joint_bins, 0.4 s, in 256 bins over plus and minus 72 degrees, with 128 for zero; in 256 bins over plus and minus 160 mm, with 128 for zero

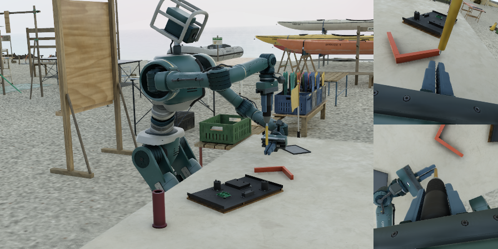R joints 93 13 -81 85 -88 100 88, 464 -2 1019, 0 0 -100, -26 -97 0, 36. L joints 39 31 -59 76 -53 54 -91, 465 10 821, -4 -96 -28, -100 4 0, 4. Torso joints 381. Base. Camera 1062 -1982 1379, -44 88 -20, 90 44 -3

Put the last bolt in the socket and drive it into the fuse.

129 128 128 128 129 129 129 1 128 130 127 131 127 127 130 98 128 128 128 128
